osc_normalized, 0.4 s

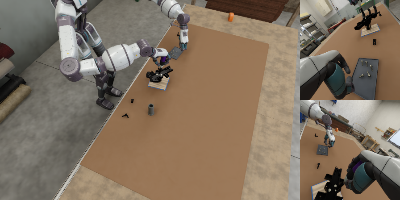R 704 -148 986, 6 11 -99, 67 73 12, 25, tips 21 38 152, 33 82 154, 9 83 153. L 729 276 799, -2 -2 -100, -59 80 -1, 3, tips 24 -42 134, 27 -75 135, 8 -55 92. Base. Camera 1089 -1178 2033, -25 54 -80, 91 42 0

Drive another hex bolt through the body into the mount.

[0.000, 0.000, 0.000, 0.000, 0.000, 0.000, 0.83, 0.000, 0.000, 0.000, 0.000, 0.000, 0.000, 0.000, 0.000, 0.000, -0.003, -0.002, -0.008, 0.017, -0.014, 0.006, 0.96, 0.000, 0.000, 0.000, 0.000, 0.000, 0.000, 0.000, 0.000, 0.000, 0.000, 0.000, 0.000]
